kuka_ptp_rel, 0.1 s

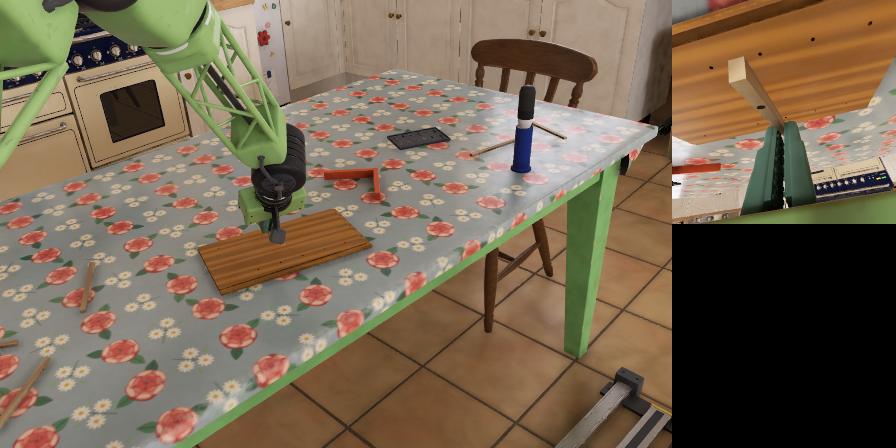R joints -2 53 92 68 28 69, 1028 134 59, 35 45 -82, -79 61 -1, 4. Torso joints 609. Base. Camera 224 -479 633, 75 43 -50, 46 -89 -7

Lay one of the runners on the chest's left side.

PTP_REL {A1 0.26, A2 0.61, A3 0.33, A4 6.11, A5 1.49, A6 -6.23}
GRIP(0.2)
